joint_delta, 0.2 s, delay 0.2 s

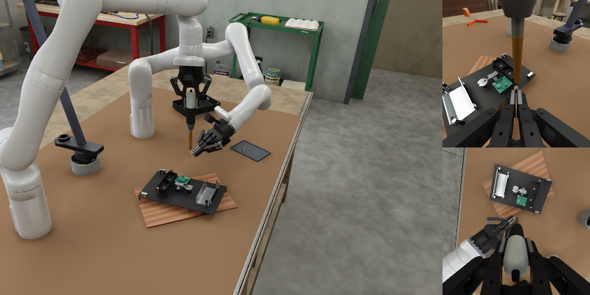R joints 56 31 5 62 -1 87 -123, 385 93 319, 2 -2 -100, -95 -31 -2, 30. L joints -30 71 -60 91 3 67 111, 408 116 118, -55 -66 -52, -77 64 0, 2. Camera 830 -972 829, -25 82 -51, 94 33 6

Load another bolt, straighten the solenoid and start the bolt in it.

R498510500490499501502490 L500500500500500500500498
